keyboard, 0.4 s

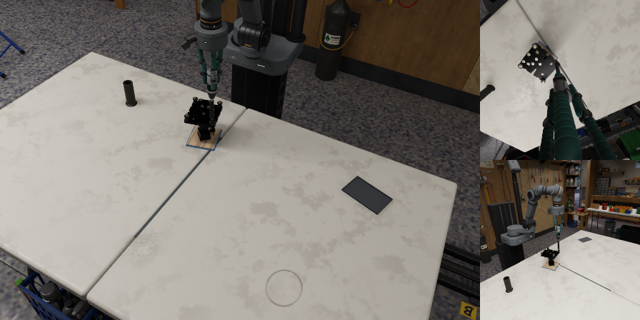R -61 792 1151, 1 100 0, 95 -1 -31, 32. Base. Camera 1098, 3 71 71, 100 -4 0

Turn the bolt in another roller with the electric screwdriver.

> x32
